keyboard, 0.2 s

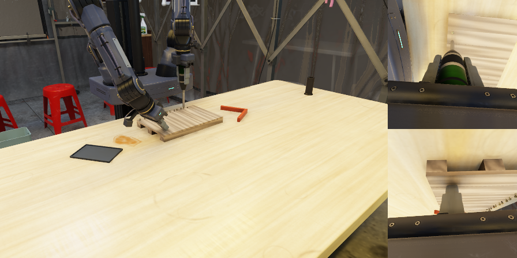R -113 434 1025, 44 79 44, -71 0 70, 0. L -49 314 1275, 0 100 0, 64 0 -77, 38. Base. Camera 477, 0 40 92, 100 0 0

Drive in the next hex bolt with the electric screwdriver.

L> a1 f5 x10
